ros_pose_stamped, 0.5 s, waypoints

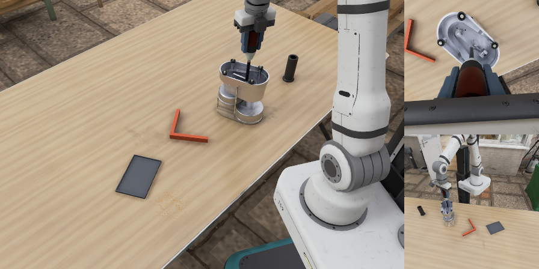R 104 -495 1052, 0 -1 -100, -99 -11 0, 37. Base. Camera 508 372 1679, -19 -65 -74, -96 27 1
pose: {position: {x: 0.1037, y: -0.4947, z: 1.0522}, orientation: {x: 0.746, y: -0.666, z: 0.003, w: 0.005}}
gripper: {position: 0.0369}
base: {forward: 0.0000, left: 0.0000, turn_left: 0.000}

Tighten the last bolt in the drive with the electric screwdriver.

pose: {position: {x: 0.1037, y: -0.4947, z: 1.0489}, orientation: {x: 0.746, y: -0.666, z: 0.002, w: 0.005}}
gripper: {position: 0.0002}
base: {forward: 0.0000, left: -0.0001, turn_left: 0.000}
